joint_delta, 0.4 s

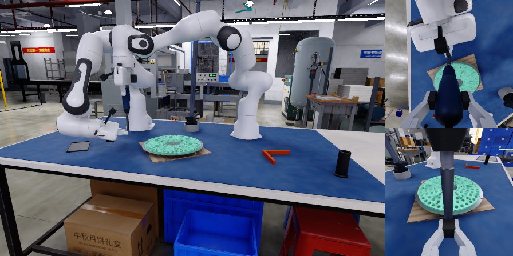R joints -10 38 7 117 55 91 23, 493 -209 102, -46 87 -17, 88 47 0, 0. L joints 24 35 39 83 -23 70 -10, 486 -200 289, 1 0 -100, -97 -26 -1, 35. Camera 1406 326 380, -95 -21 -24, -22 97 1

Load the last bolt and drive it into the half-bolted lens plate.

R500499500500499503501501 L508498488497510501564492
